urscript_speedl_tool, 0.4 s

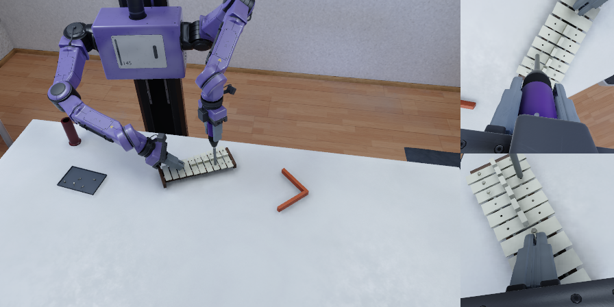R -191 992 906, 74 67 1, 2 -1 -100, 2. L -65 853 923, -1 100 -2, -59 1 81, 37. Base. Camera 1040, -1 72 70, 100 1 0

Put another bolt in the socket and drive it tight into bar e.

speedl(in_tool([0.000, 0.000, 0.000, 0.00, 0.00, 0.00]), a=5) # right
rq_move(255) # right
speedl(in_tool([-0.001, 0.002, 0.003, 0.00, 0.00, 0.00]), a=5) # left
rq_move(181) # left
set_base([0.000, 0.000, 0.000])
